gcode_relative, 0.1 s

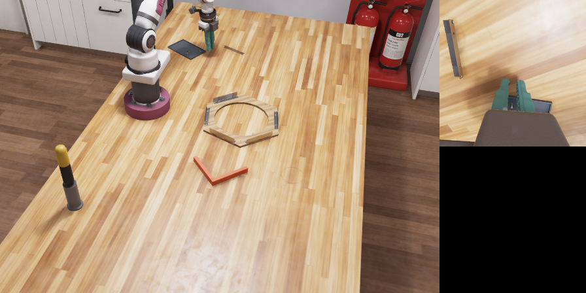R 136 408 53, 5 11 -99, -48 -87 -12, 11. Camera 603 -1361 1107, -17 73 -66, 97 25 2

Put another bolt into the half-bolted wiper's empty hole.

G91 G1 X-13.2 Y6.2 Z-2.6
